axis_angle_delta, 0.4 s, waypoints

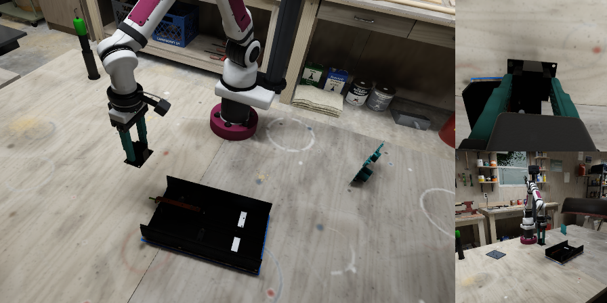R 374 -127 923, -1 0 -100, -100 1 1, 42. Camera 760 214 1432, -67 -20 -72, -36 93 8

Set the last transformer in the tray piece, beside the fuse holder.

position: 3.3 6.5 -0.3; rotation: 0.01 0.00 1.00 37.3; gripper: 3.2
